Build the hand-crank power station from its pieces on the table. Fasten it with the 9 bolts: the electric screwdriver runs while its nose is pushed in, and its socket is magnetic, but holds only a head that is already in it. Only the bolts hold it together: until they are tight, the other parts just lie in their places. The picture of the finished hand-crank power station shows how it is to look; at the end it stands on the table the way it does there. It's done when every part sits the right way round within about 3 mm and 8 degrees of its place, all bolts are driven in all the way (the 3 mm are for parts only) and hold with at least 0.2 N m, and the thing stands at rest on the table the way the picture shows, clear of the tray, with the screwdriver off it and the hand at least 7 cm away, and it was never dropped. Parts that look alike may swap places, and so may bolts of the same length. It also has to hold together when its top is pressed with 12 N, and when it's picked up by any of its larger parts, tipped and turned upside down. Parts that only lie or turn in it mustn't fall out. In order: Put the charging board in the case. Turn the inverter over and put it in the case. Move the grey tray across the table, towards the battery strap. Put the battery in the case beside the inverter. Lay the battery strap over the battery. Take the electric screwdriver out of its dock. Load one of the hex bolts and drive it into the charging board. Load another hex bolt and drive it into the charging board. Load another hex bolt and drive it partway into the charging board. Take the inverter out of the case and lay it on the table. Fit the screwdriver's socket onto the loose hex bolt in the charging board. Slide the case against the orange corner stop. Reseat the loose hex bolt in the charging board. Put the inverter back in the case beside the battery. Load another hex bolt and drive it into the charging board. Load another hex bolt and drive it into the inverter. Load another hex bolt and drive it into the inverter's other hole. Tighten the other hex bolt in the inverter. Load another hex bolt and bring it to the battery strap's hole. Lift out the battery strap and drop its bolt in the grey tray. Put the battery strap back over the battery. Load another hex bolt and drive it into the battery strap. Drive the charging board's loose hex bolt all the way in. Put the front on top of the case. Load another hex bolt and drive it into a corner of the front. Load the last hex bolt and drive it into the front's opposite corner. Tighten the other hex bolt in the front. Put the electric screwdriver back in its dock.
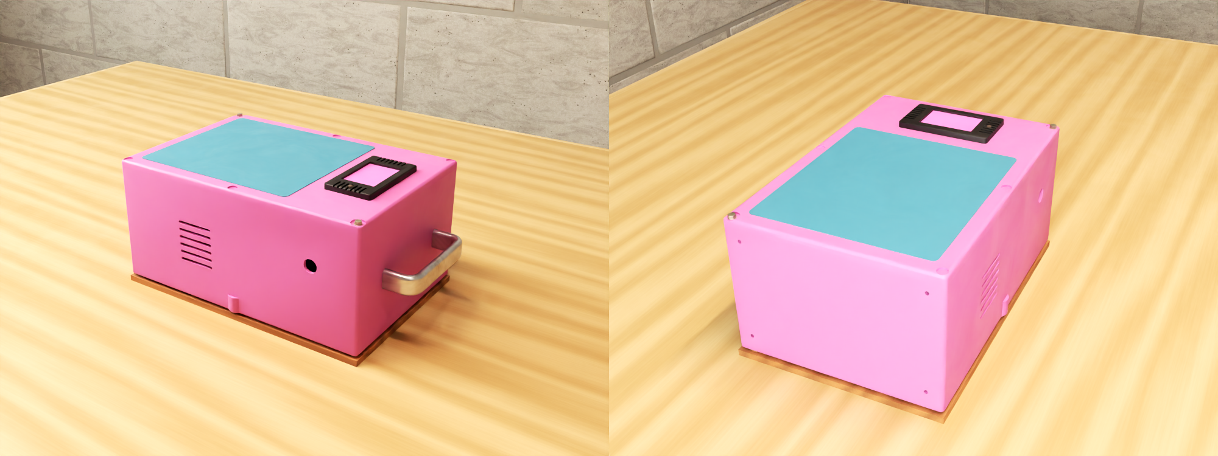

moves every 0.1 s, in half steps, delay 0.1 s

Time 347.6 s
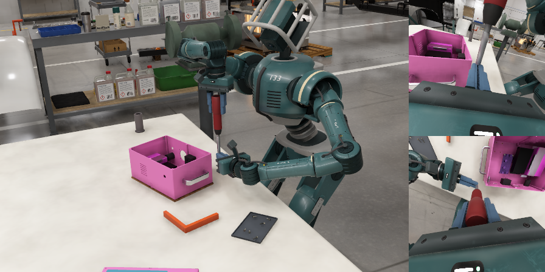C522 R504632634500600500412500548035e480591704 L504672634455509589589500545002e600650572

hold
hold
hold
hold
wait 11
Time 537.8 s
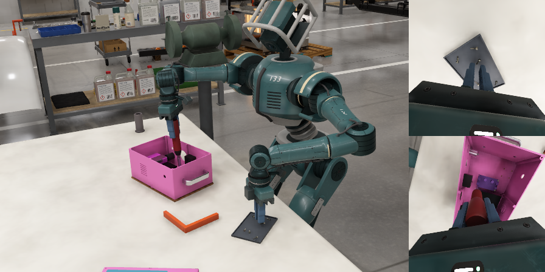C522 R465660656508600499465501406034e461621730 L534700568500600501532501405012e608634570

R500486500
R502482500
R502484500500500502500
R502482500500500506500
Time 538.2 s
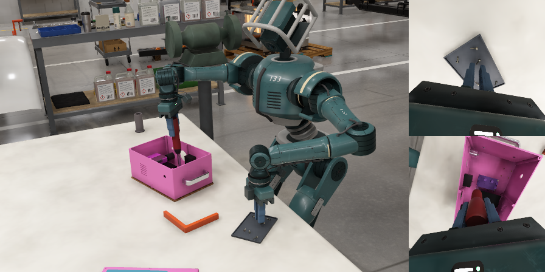C522 R465658656508600499465502406034e461620729 L534700568500600501532501405012e608634570

R502482502502500508500
R504484502502500508500e502476502
R502490500
hold
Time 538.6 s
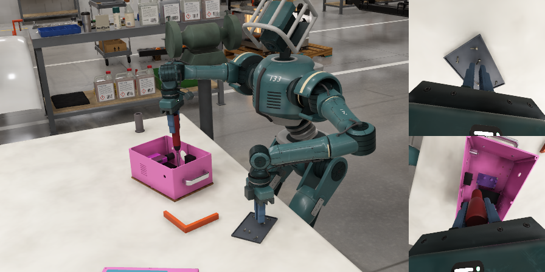C522 R465655656503600500465501406034e461617729 L534700568500600501532501405012e608634570

R500498500
hold
hold
hold
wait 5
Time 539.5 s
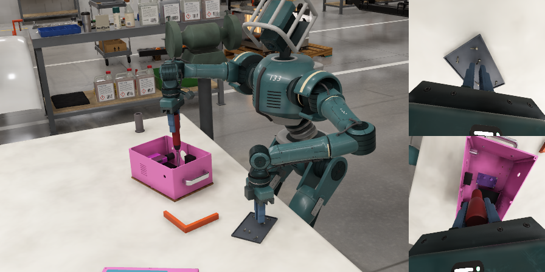C522 R465655656503600500465501406034e461616729 L534700568500600501532501405012e608634570

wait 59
R500498500500504500500
R500498500500512500500
R500498502500524500500
R498500502500544498500
R496500502500560494500
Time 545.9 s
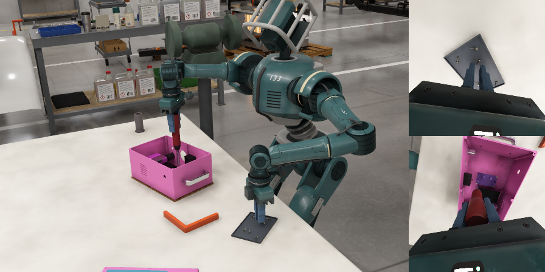C522 R465655656503600499457501410034e461616729 L534700568500600501532501405012e608634570

R494500502502570492500
R494498502502574494500
R496498502502576494500e500492510
R496498502500576494500
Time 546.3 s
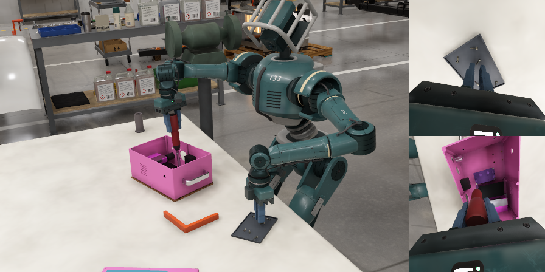C522 R464655656506600499420504440034e461616730 L534700568500600501532501405012e608634570

R496500502502576496500
R498502502504576496500
R500502500506578496500
R502502500506576498500
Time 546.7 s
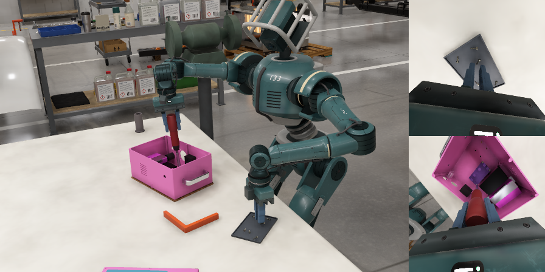C522 R463656656508600496401508493034e461615732 L534700568500600501532501405012e608634570

R502502500506576498500
R500502500506576498500
R500502500506572498500
R502502500506564498500
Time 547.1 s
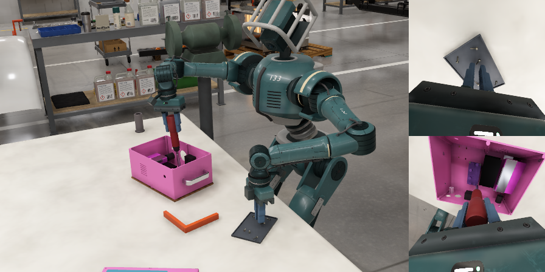C522 R463657656508600497412509547034e461615732 L534700568500600501532501405012e608634570

R502504500504550498500
R502506500504532498500
R502506500502516500500
R502504500
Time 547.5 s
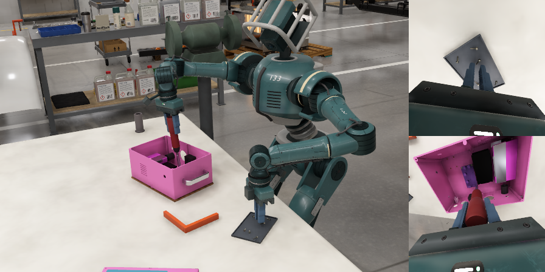C522 R463658656508600498435507576034e461614732 L534700568500600501532501405012e608634570

R500502500
hold
hold
hold
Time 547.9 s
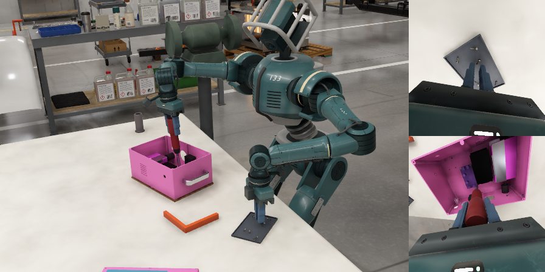C522 R463659656508600498437507577034e461615732 L534700568500600501532501405012e608634570

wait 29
R502500498
R502502498
R502502498
R500502500
R500502500
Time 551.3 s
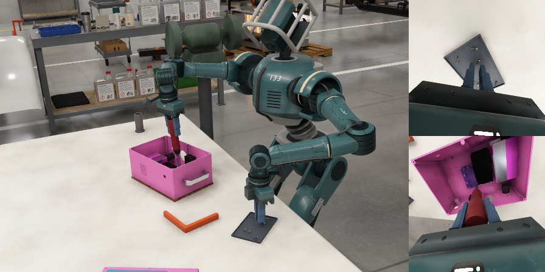C522 R463659656507600498437507577034e461615732 L534700568500600501532501405012e608634570

R500502500
R500502500
hold
R502502500
R500498500
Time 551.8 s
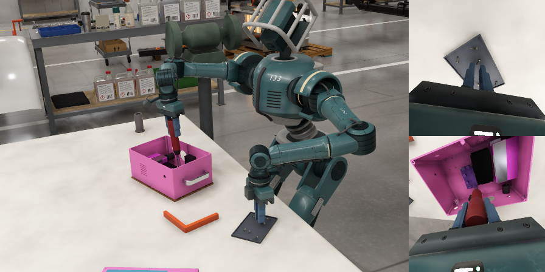C522 R463660656507600498437507577034e461615732 L534700568500600501532501405012e608634570

hold
hold
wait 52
R500498500500498500500
R502500500498488500500
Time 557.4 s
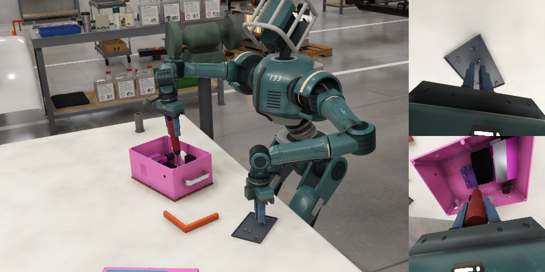C522 R463660656508600498437507577034e461615732 L534700568500600501532501405012e608634570

R502500500498480500500
R500500500498472500500
R500500500498468500500
R500500500498466500500
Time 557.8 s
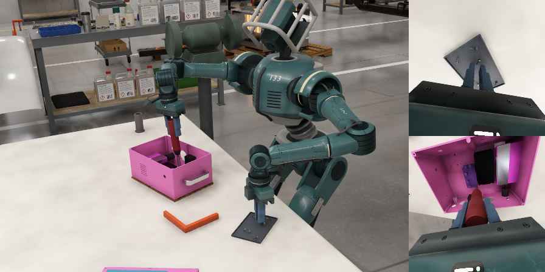C522 R464660656508600497427508568034e461616732 L534700568500600501532501405012e608634570

R500502500496468502500
R500502502496468502500
R500502502496468500500
R498502500498468500500
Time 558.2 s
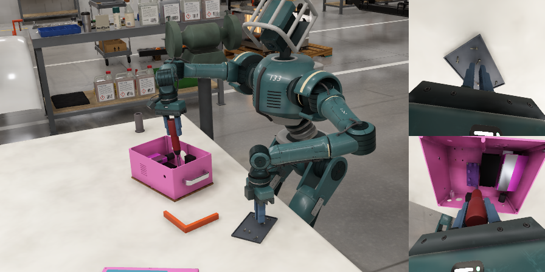C522 R464660656508600497413508548034e461616732 L534700568500600501532501405012e608634570

R500502500498466500500
R500500500498466502500
R498500500498468502500
R498500500498468500500
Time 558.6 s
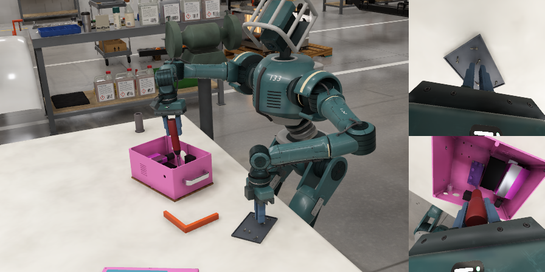C522 R464660656508600497404509525034e461617732 L534700568500600501532501405012e608634570

R500500500496468500500
R500500500496468502500
R500500500498468502500
R500500500498470500500
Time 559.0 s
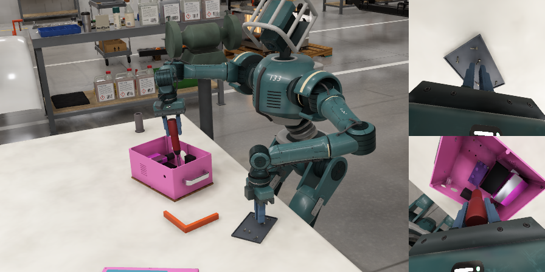C522 R464660656509600496400509501034e461618732 L534700568500600501532501405012e608634570

R500500500498474500500
R500500500498484500500
hold
hold
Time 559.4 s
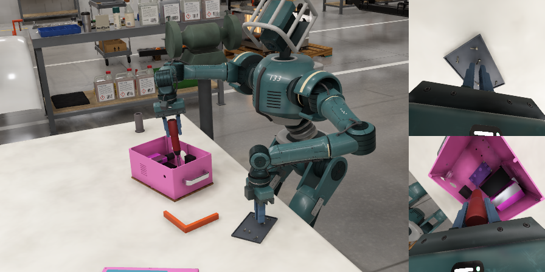C522 R464661656509600497402508483034e461619732 L534700568500600501532501405012e608634570

hold
hold
hold
hold
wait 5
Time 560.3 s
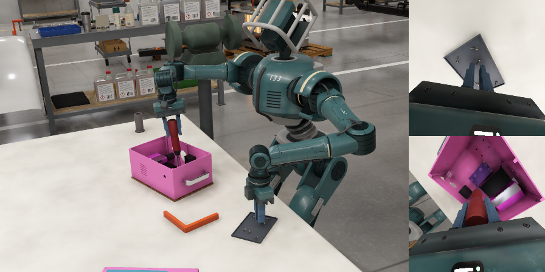C522 R464661656509600497402509483034e461618732 L534700568500600501532501405012e608634570

hold
hold
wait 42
R500496500498494500500
R500496498498482500500
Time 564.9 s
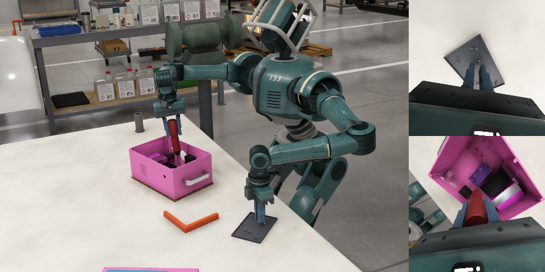C522 R464661656509600497402509483034e461618732 L534700568500600501532501405012e608634570

R498496498498474500500
R500496496498472500500
R500496498498472500500
R500496496498470502500
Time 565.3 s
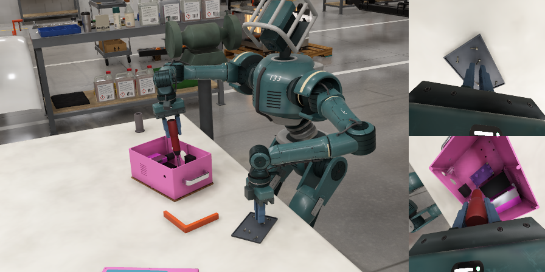C522 R463661656510599498406509467034e461619731 L534700568500600501532501405012e608634570

R500496498498470500500
R500496498498472500500
R500496498496472500500
R500496496496472500500
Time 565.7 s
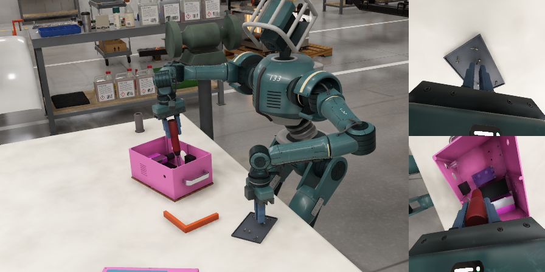C522 R464661655510599499415508448034e461619730 L534700568500600501532501405012e608634570

R500496494498472500500
R500498496498472500500
R500498496496470500500
R498498496496472500500
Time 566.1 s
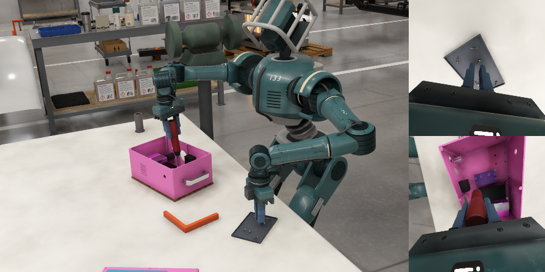C522 R464661655510599500428508431034e461619728 L534700568500600501532501405012e608634570

R498498496496480500500
hold
R500496498496498500500
hold
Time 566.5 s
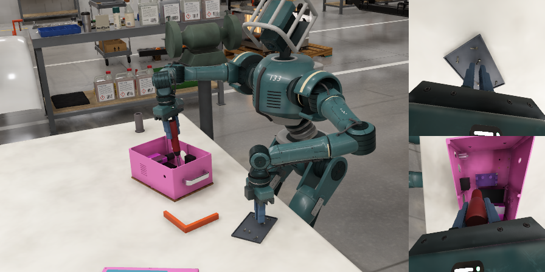C522 R463661655511599501439508421034e461620727 L534700568500600501532501405012e608634570

hold
hold
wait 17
R500496498498496500500
R500496496496486500500
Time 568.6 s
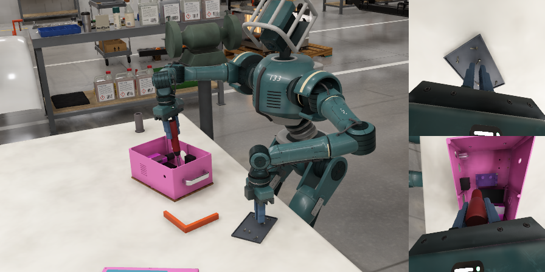C522 R463661655511599501439508421034e461620727 L534700568500600501532501405012e608634570

R500498496496478500500
R500498494496476500500
R500498494496478500500
R500498492496478500500
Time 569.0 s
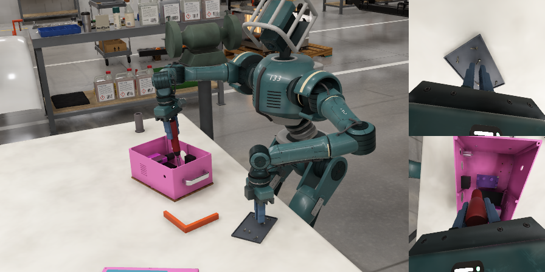C522 R463661654511599502452507412034e462620726 L534700568500600501532501405012e608634570

R500498492496476500500
R500498492496476500500
R500498492496478500500
R500498490496478500500
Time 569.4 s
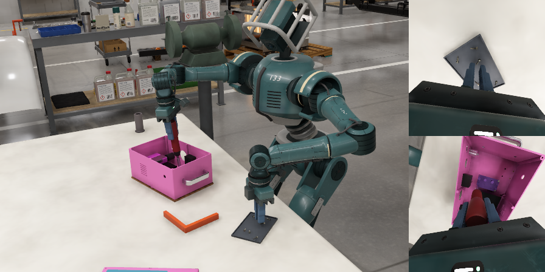C522 R463661654511599505468508405034e462620724 L534700568500600501532501405012e608634570

R500498492494482500500
hold
hold
hold
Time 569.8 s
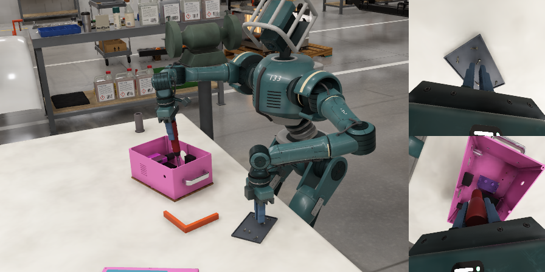C522 R463661653511599506478508403034e463620723 L534700568500600501532501405012e608634570

hold
hold
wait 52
R500498496494508502500
R502498498494522502500
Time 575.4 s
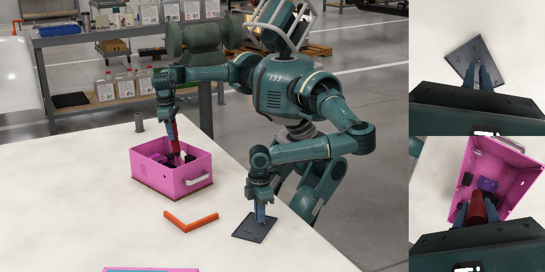C522 R463661653511599506478508403034e462620723 L534700568500600501532501405012e608634570

R502498502494532502500
R502498502494536502500
R502498502496536502500
R502498502496536502500
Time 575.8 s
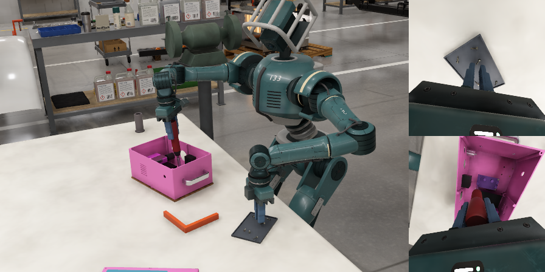C522 R464660654510599503458507410034e462620725 L534700568500600501532501405012e608634570

R502498504496536502500
R502498504496536502500
R502500504496536500500
R502500504496536500500
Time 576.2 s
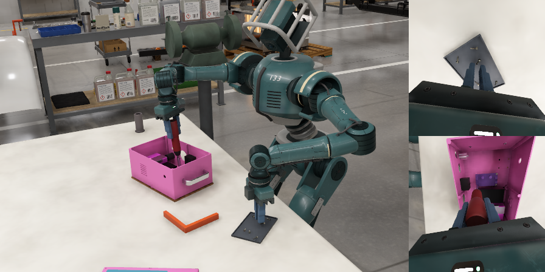C522 R464660655509600500436506423034e461620728 L534700568500600501532501405012e608634570

R502500504496536500500e497494518
R502498504498536500500
R502498504498534500500
R504500506498534500500
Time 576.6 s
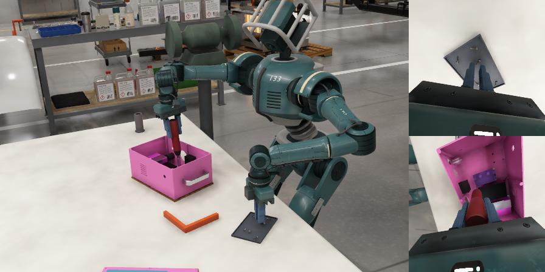C522 R464660656508600497419505442034e461619731 L534700568500600501532501405012e608634570

R502500504498528500500
R502500502
hold
hold
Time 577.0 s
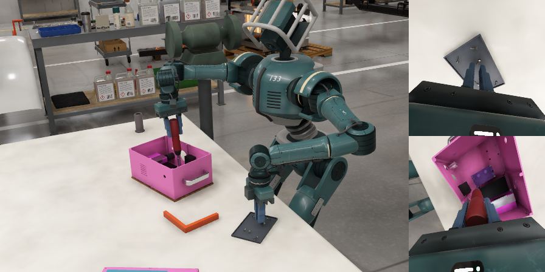C522 R465660657507600495411504455034e460619733 L534700568500600501532501405012e608634570

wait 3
R500500500500504498500
R500500500500518498500
R500498500502532498500
R502498500502538498500
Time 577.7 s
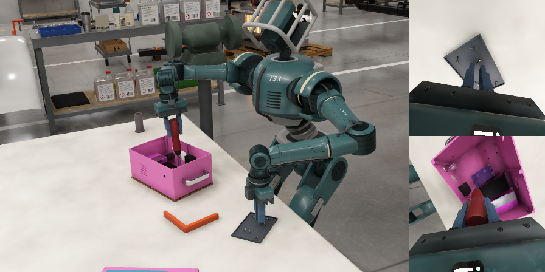C522 R464660657507600495408505462034e460619733 L534700568500600501532501405012e608634570

R502498500502538498500
R502500500502536500500
R502500498502536498500
R502500498502538498500
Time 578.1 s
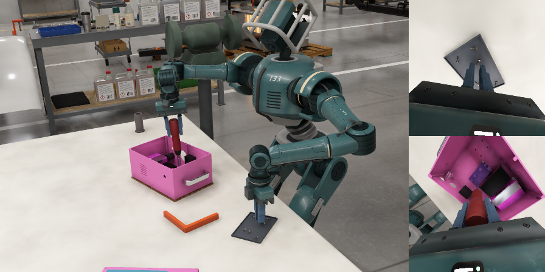C522 R465660656506600495401506489034e460618733 L534700568500600501532501405012e608634570

R502500498502538498500
R502500498502536498500
R502500498502536498500
R502500500500536498500
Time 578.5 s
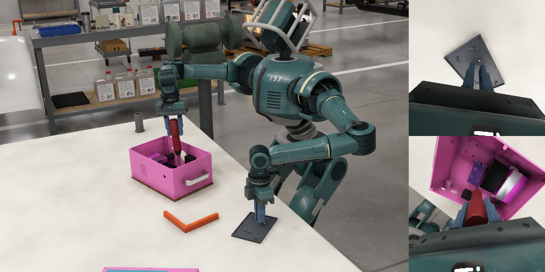C522 R465660656506600496402506516034e461618733 L534700568500600501532501405012e608634570

R502498500500538498500
R502498498502538498500
R502498498502532498500
R502500498500518500500
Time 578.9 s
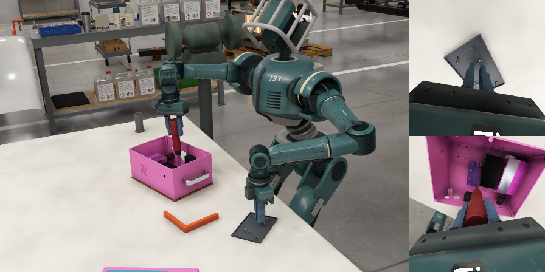C522 R465660656505600496410506543034e461617733 L534700568500600501532501405012e608634570

hold
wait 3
R500500500
hold
hold
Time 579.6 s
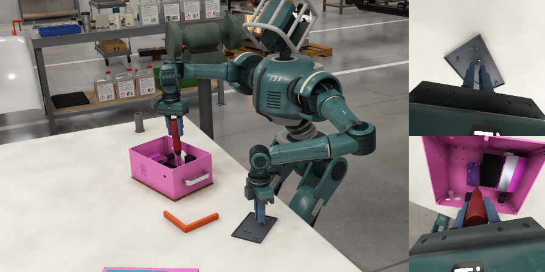C522 R465660656505600496412506547034e461617733 L534700568500600501532501405012e608634570

hold
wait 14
R502500498
R504498498
R506498496
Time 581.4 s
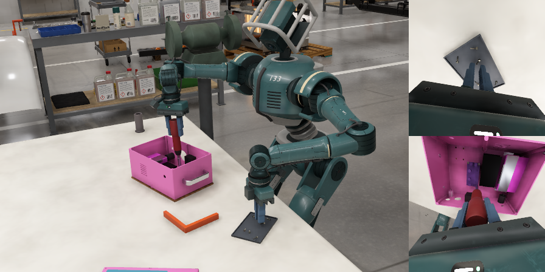C522 R465660656504600496412506547034e461617733 L534700568500600501532501405012e608634570

hold
R506500496
R506500496
R508500496
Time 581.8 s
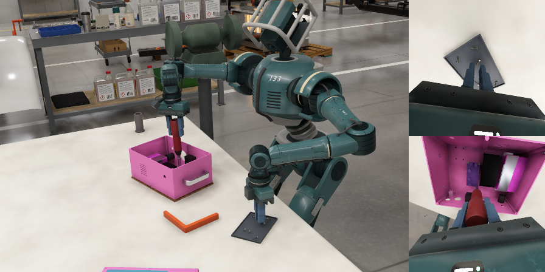C522 R465660656503600497412504547034e461617732 L534700568500600501532501405012e608634570

hold
hold
hold
hold
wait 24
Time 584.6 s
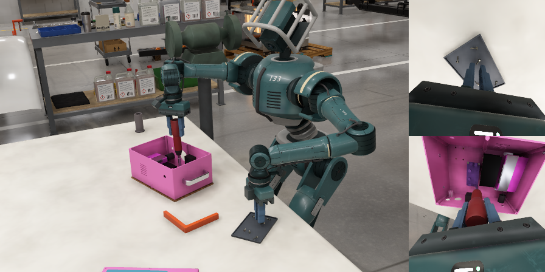C522 R466660656502600497412504547034e461616732 L534700568500600501532501405012e608634570

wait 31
R502500498
R500498500
R498498500
R498498500
R498498502
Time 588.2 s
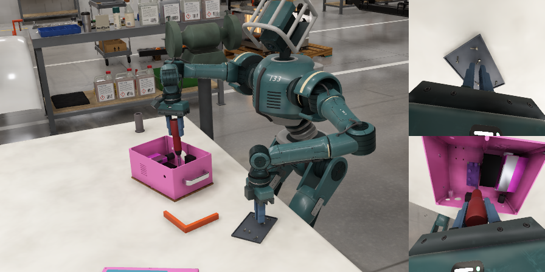C522 R465660656504600497412505547034e461617733 L534700568500600501532501405012e608634570

R496498502
hold
hold
R500496500
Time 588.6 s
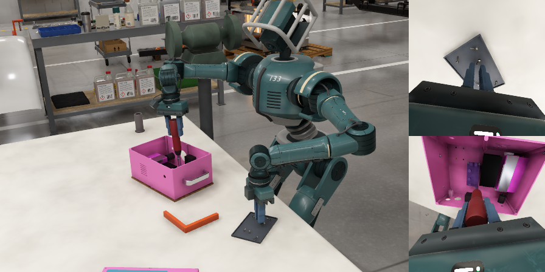C522 R465660656505600496412506547034e461617733 L534700568500600501532501405012e608634570

R500494500
R500488500
R500482500
R500478500
R498478500
R498482500
